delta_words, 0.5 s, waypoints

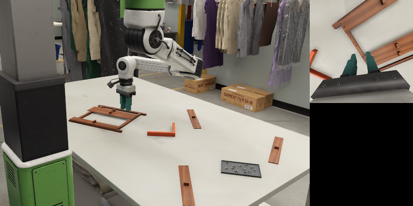R -133 561 1596, -1 100 0, -72 0 70, 30. Base. Camera 644, 1 32 95, 100 -3 0

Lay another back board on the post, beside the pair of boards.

R right 187 up 10 away 44 cw 22 B500500500
